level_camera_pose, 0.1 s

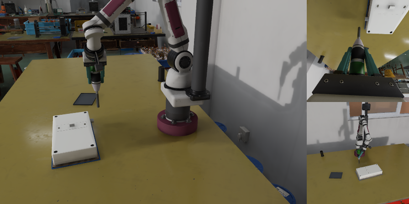R -228 340 974, -14 87 47, -97 -1 -26, 37. Camera 1303, 0 41 91, 100 0 0
R443585494486587547403499474037

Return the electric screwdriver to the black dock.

R450582506490586549402499482000
